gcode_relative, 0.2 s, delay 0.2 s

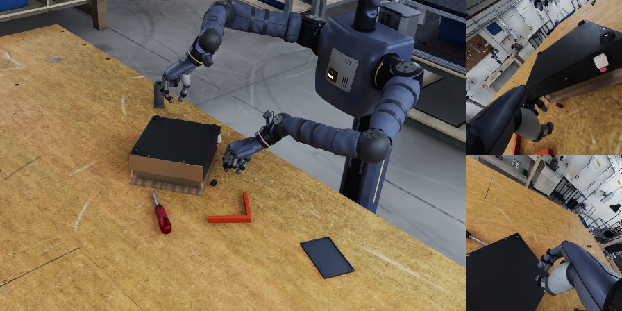R 640 -199 250, 0 -1 -100, 91 -42 1, 14, tips 15 32 124, 23 61 125, 6 61 125, -10 40 66, -21 39 59. L 552 20 76, 19 -8 -98, -89 40 -21, 12, tips 15 -27 125, 16 -66 125, 6 -43 74, -10 -40 66, -21 -39 60. Base. Camera 1475 1273 1152, -49 -67 -55, -83 56 6

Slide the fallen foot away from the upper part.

T2 G91 G1 X1.9 Y-2.7 Z-2.8 A3.9 B-3.5 C-6.7 S12.3
